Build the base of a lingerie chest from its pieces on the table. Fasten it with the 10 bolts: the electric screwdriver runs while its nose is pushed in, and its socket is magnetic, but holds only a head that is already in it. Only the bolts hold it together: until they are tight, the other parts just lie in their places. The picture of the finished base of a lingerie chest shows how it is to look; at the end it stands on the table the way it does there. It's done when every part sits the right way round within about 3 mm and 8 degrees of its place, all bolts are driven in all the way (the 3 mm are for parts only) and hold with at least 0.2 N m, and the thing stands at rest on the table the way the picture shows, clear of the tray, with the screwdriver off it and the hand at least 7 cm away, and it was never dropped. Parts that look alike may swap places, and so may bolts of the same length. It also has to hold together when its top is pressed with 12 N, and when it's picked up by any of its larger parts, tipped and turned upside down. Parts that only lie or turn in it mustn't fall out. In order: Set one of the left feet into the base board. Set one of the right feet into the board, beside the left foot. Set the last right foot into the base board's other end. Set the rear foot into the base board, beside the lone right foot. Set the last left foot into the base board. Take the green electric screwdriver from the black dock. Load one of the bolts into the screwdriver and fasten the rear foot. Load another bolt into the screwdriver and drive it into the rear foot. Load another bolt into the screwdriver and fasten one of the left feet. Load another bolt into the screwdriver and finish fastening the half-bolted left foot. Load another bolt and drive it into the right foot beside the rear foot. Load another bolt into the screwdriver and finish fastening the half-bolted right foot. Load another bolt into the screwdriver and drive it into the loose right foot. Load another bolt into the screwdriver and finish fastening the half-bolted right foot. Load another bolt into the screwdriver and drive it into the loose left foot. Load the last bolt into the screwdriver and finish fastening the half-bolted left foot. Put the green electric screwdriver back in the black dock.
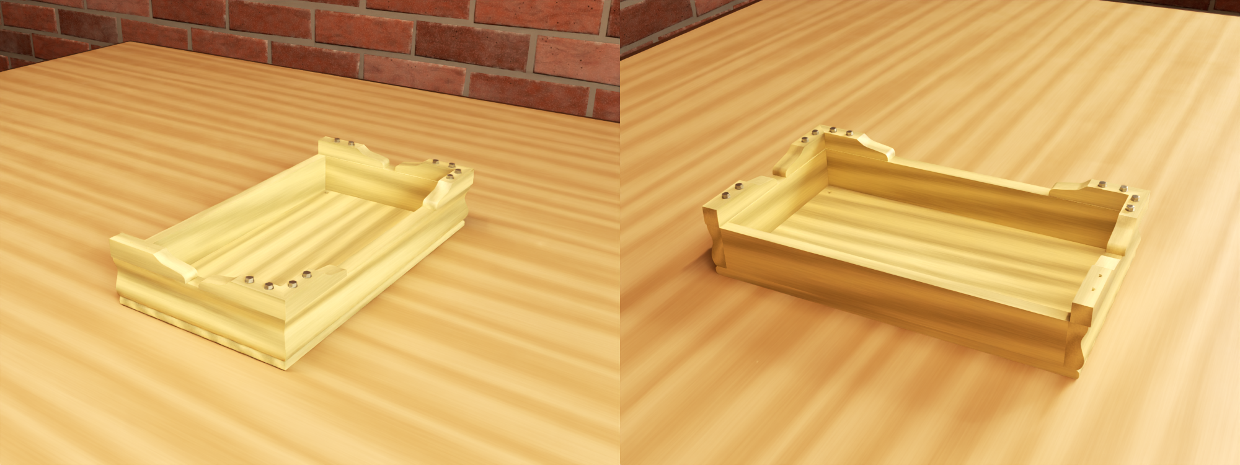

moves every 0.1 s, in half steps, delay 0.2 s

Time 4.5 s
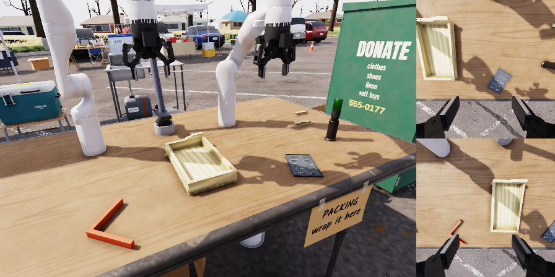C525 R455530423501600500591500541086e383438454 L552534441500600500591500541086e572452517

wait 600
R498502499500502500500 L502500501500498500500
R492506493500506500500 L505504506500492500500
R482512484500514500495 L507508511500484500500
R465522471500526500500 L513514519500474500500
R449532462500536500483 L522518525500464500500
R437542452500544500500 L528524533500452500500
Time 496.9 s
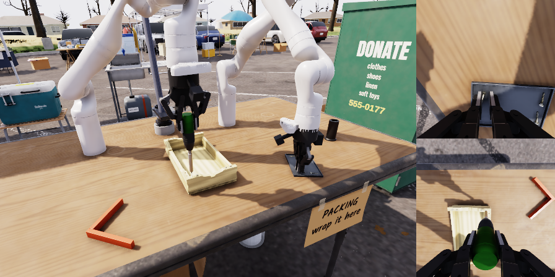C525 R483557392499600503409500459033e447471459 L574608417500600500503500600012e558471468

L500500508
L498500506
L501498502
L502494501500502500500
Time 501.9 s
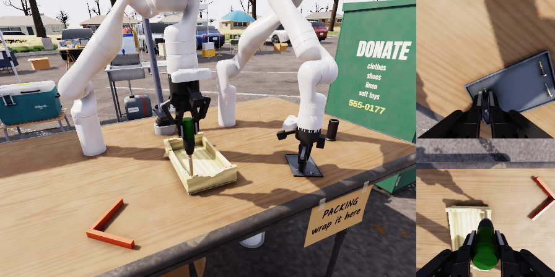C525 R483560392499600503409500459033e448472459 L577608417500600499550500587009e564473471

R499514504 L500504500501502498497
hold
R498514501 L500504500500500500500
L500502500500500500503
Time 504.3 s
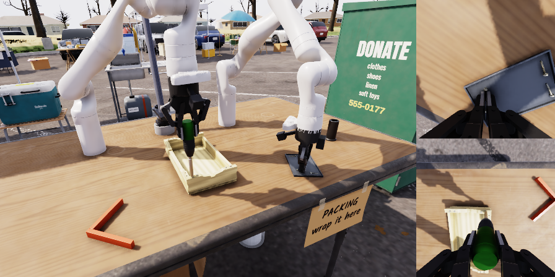C525 R483562392500600502409501459033e448472460 L577609416501600500551500586002e564473470

hold
hold
hold
hold
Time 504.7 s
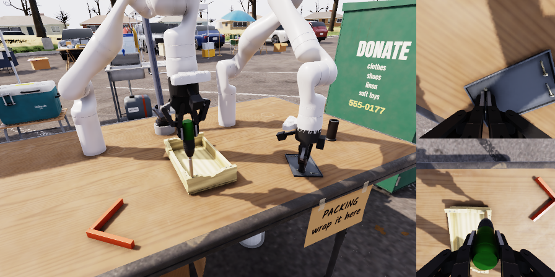C525 R483562392500600502409501459033e448472460 L577609416501600500551500586002e564473470

R497514503
hold
hold
R498512501
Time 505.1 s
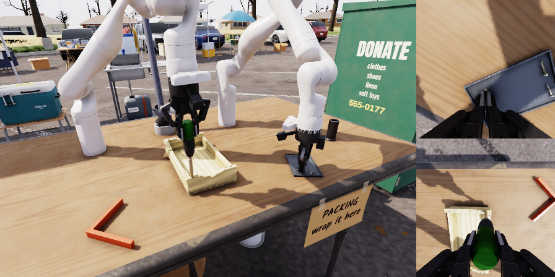C525 R483562392500600502409501459033e448472460 L577609416501600500551500586002e564473470

R498514501
hold
hold
hold
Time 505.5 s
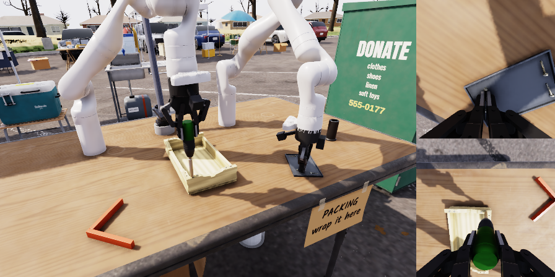C525 R483562392500600502409501459033e448472460 L577609416501600500551500586002e564473470

hold
hold
hold
R497514503
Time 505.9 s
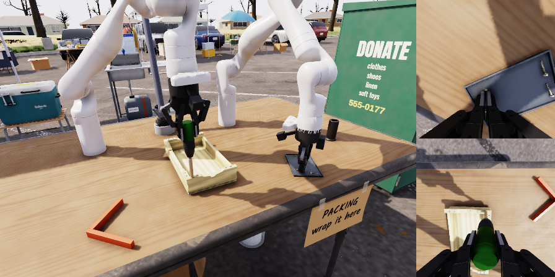C525 R483562392500600502409501459033e448472460 L577609416501600500551500586002e564473470

hold
hold
hold
hold
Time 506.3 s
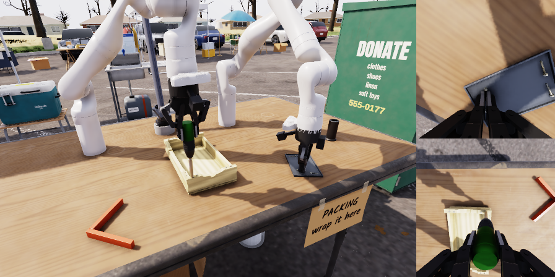C525 R483563392500600502409501459033e448472461 L577609416501600500551500586002e564473470

hold
R498514501
hold
hold
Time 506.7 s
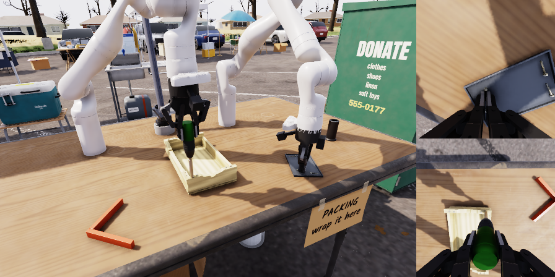C525 R483563393500600502409501459033e448472461 L577609416501600500551500586002e564473470

hold
hold
hold
hold
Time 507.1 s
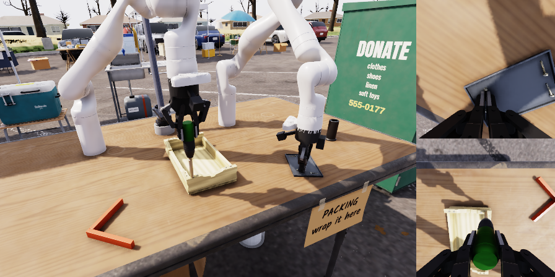C525 R483563392500600502409501459033e448472460 L577609416501600500551500586002e564473470

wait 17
R498510501 L500496500
R498508501 L500490500
R496504499502500501500 L500476500499498502500
R494502498503500497500e499500496 L498464501
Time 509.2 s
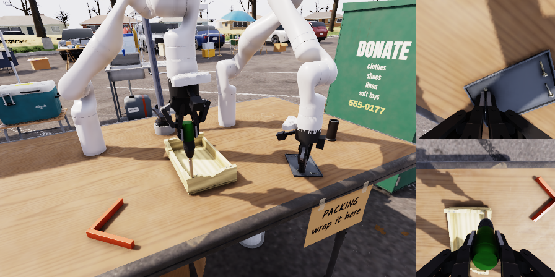C525 R483563392500600502409501459033e448472460 L577609417501600500551500586002e564473470

R487500494505502491500 L496460507498494508500
R482502491506502485500 L489462516496488513500
R475502486510500480500 L484468525494482519500
R471504485511500476500 L478470525491478522500
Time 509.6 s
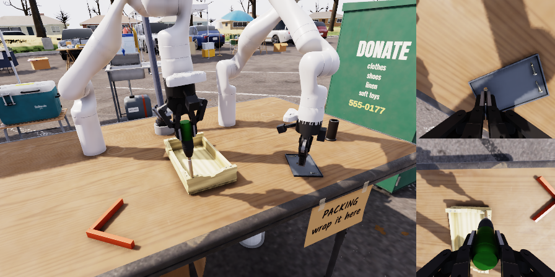C525 R482562392503600504409504459033e447471459 L576602417498600499549502587002e564469474

R469506487509500476500 L474476530493476525500
R470508487509500476500 L476476532492476527500
R469510485511500476500 L473478534493476529500
R469510485512500474500e473492450 L476478532495476532500
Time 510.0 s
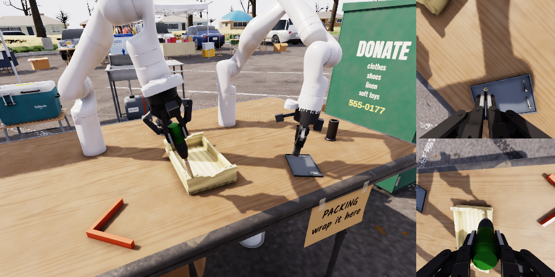C525 R476562389519597512411522460033e439464452 L572596423485599492534513593002e569465485

R472512490509500478500 L474478532497476532500
R476508491508500481500 L476476532497476530500
R480502490506500485500 L474476532499476531500
R481492492505500489500 L474476532499478531500
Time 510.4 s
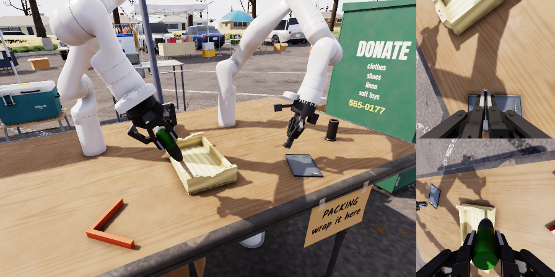C525 R469565386539590520418543463033e432462442 L565591430465592483511522597002e577463497

R490478499502498494500 L476478532501478534500
R503470509497494497500 L475478534501480534500
R524466526492486498500 L475476534502480534500
R542464542490480497500 L474476532503480532500e526510539
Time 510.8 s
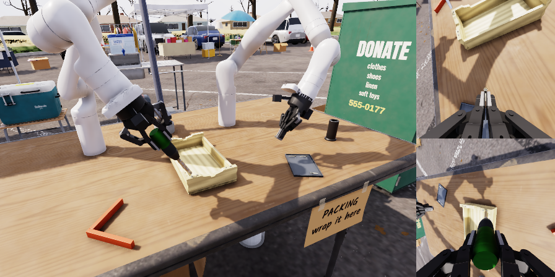C525 R467562385545587523422550463033e429460437 L560585437449582475489522597002e584463508

R561460555487476496500 L476476531505482533500
R570462567484474497500 L476478531505482533500
R575462570482472497500e495482565 L476478532506482535500
R575464570483470495500 L476476532506484535500
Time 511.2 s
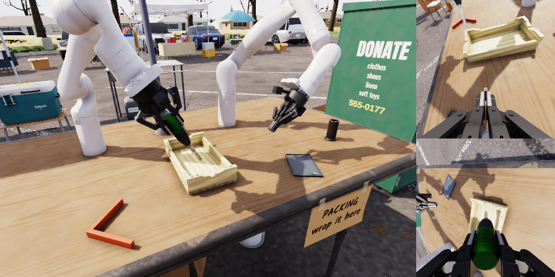C525 R476555395543587523429548448033e426456446 L554580444435569469471515595002e589465516

R575464570485470495500 L479478529506488531500
R577462571485470495500e500494548 L482482524505490524500
R575462570485470495500 L487486517505494518500
R575464570485470495500 L492492512504496514500
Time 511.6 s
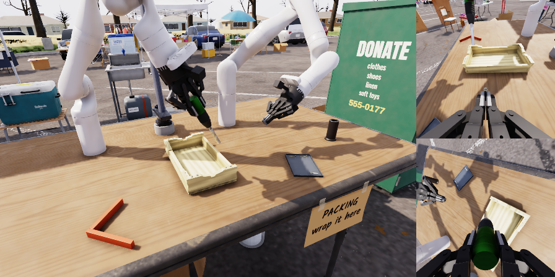C525 R490549408541589521442543431033e425453458 L550576449425556464460505591002e595469524

R575464570485470495500 L496496505
R577464571487470496500e517510534
R577466571487470496500 L500500500
R578468569487472496500
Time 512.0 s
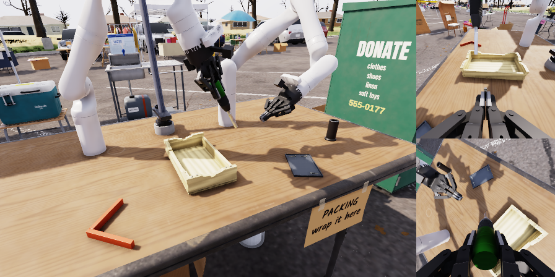C525 R508540425539590519463534414033e426453467 L548574452421549463456498590002e598472526

R570474560487474494500
R556486550491478495500
R542496535495486496500
R531506524496492499500
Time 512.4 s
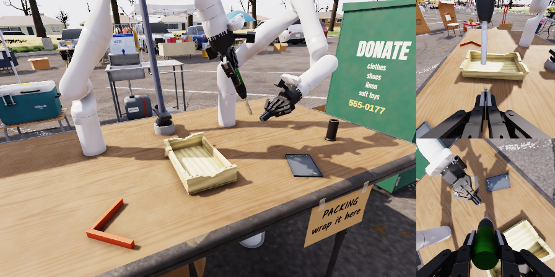C525 R522535439537591518482526405033e431456472 L548574452421549463456498590002e597472526

R519512512
R510512507e512510508
R503508503501500498500
hold
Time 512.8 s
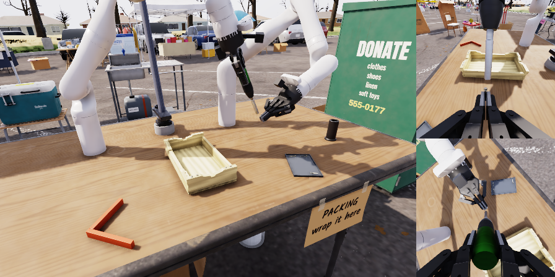C525 R528537443536591518487524404033e435459473 L548574452421549463456498590002e597472526

R499500498
hold
hold
hold
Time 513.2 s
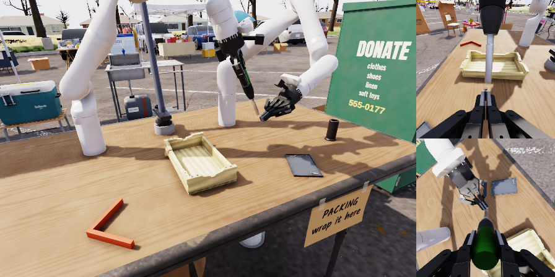C525 R528537444537591518487524404033e435460475 L548574452421549463456498590002e597472526

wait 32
R504500499
R511502499
R513504500
R508506500 L500498500
R504504501
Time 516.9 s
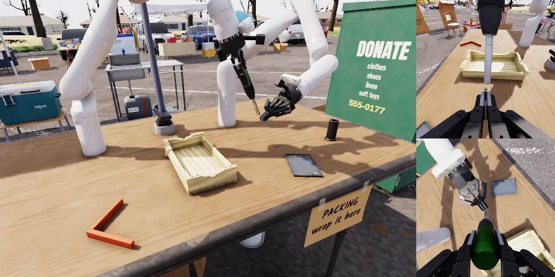C525 R530538444537591518487524404033e436460474 L548574452421549463456498590002e597472526

hold
R501500502
R502502501
R502504501
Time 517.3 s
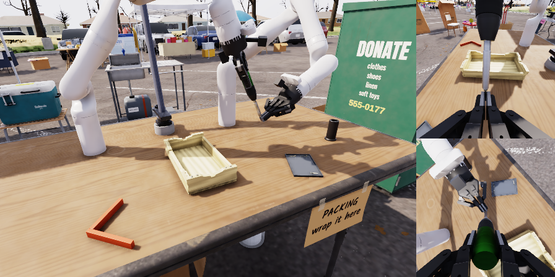C525 R531539444537591518487524404033e437461474 L548573452421549463456498590002e597471526

hold
R500504500505512504500
R500502500513530506500
R500504500519544508500e511510514
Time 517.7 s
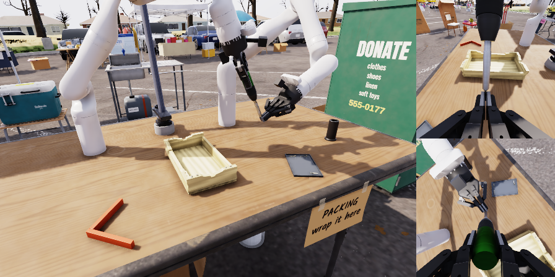C525 R531539444537591518488524404033e437461474 L548574452421549463456498590002e597471526

R499502502522550511500
R501502502522552511500
R501502502522552511500
R500502500522552511500e507508511 L500500500
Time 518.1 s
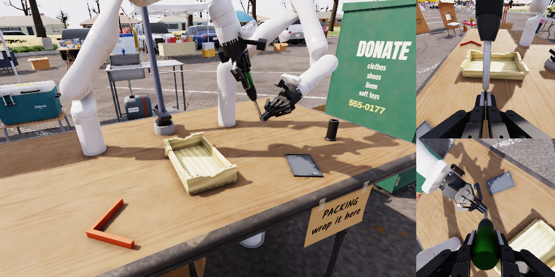C525 R531539444537591519464533412033e438462476 L548574452421549463456498590002e597471526

R500500500522550509500
R500500500522550509500
R500500500519544508500e510512515
R499500502511526505500
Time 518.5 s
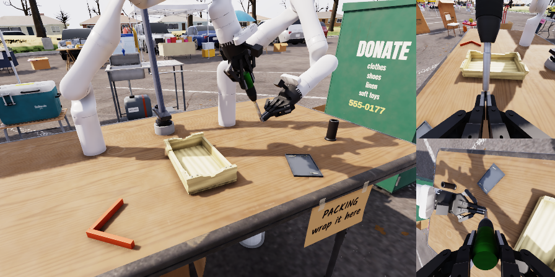C525 R531539444538591519429542443033e439463478 L548574452421549463456498590002e597471526

hold
hold
hold
R500500500
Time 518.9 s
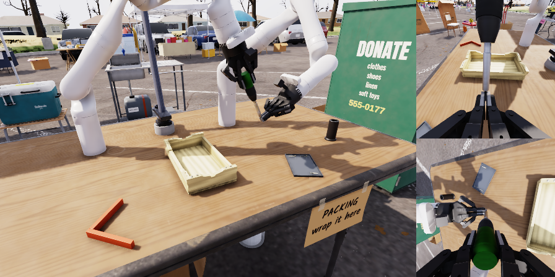C525 R531539444538590519417543463033e441465480 L548574452421549463456498590002e597471526

hold
hold
hold
hold
hold
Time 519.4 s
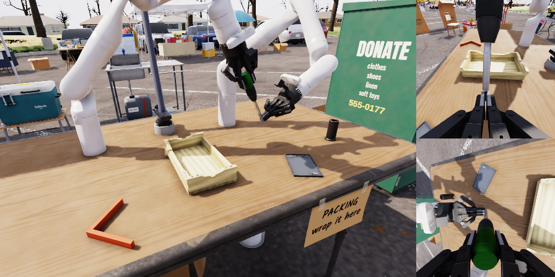C525 R531539444538590519418543463033e441465480 L548574452421549463456498590002e597471526

hold
hold
hold
hold
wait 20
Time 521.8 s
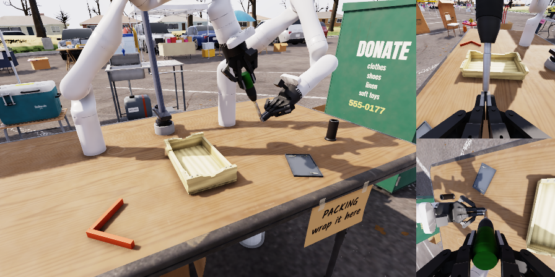C525 R531539444538590519418543463033e441465480 L548574452421549463456498590002e597471526

L500500500500500500514
L500500500500500500503
R498498499 L502498501
R495498496 L508496502
R483500495 L516498501499500498500
R468502495499502504500 L524502495501500490500
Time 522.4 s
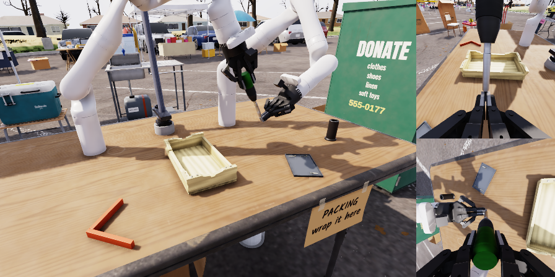C525 R531539444538590519418543463033e441465480 L548574452421549463457498590002e597471526

R452498499498500506500 L530510482502504480500
R434502504497500510500 L540520464503508470500
R417508507495500511500e462474530 L548532450504512459500
R404508513494500515500 L552542436505516449500
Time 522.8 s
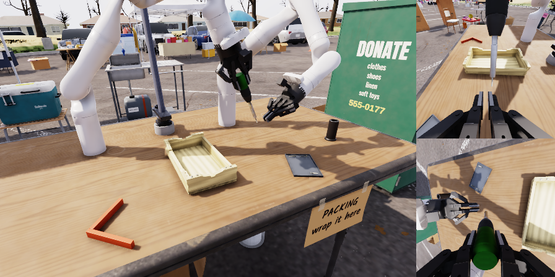C525 R525540443536591519417541463033e437462481 L553574451425555464457501590008e595469525

R399508518493500517500 L554548430506518443503
R397510516492500519500 L554548428509518442500
R397514516492500519500e451476531 L556548431511520443504
R397514516493500517500 L558546430513522443500
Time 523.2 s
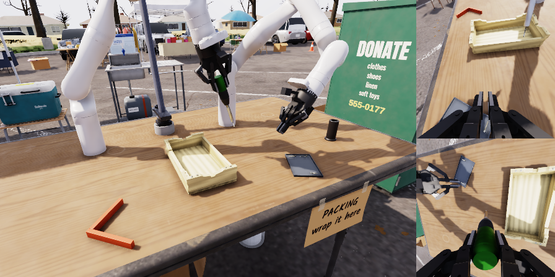C525 R506542445528595514413531461033e427456488 L564583438444578473469510595008e587465511

R397514518495498517500 L556546429514522446500
R395514515494498519500e447480524 L552546430515520448500
R397516516492500519500 L545544440513518456500
R399514518492500519500 L534544454512516466500
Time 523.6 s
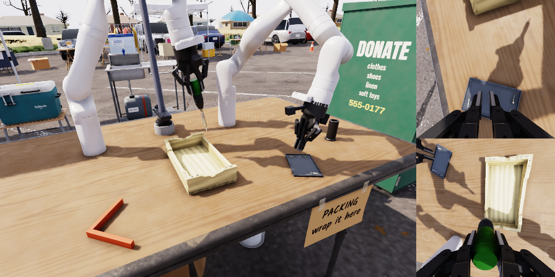C525 R487545448518598510411521460033e414450494 L574591426471595486486510598012e574465489

R408514515493500517500 L526540470509510476500
R424516511495500515500e464492516 L511536484505506485500
R445520509497500512500 L506528495
R467522505 L501522502
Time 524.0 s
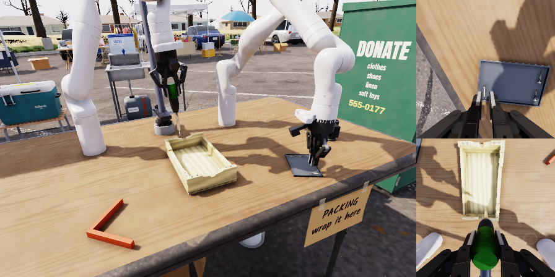C525 R463549451505600504409506459033e402446497 L584601413498600498501502600012e565472472

R482520503499500504500 L499512502
R494516500
R500510500 L500500500
R500504500
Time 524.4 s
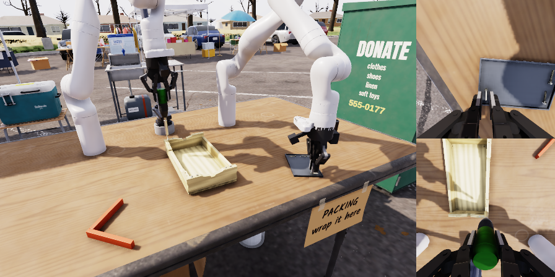C525 R455553452500600503409501459033e399445499 L584606413501600498502502600012e564474470

hold
R500500500 L500500500
hold
hold
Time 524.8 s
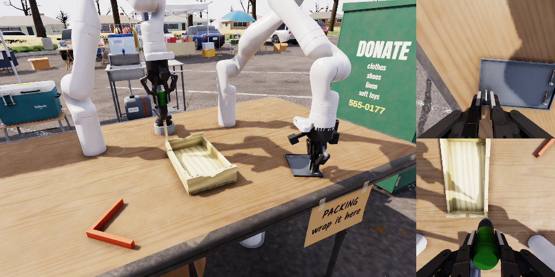C525 R454555452499600502409500459033e400446500 L584606413501600498502502600012e564474470

hold
hold
hold
hold
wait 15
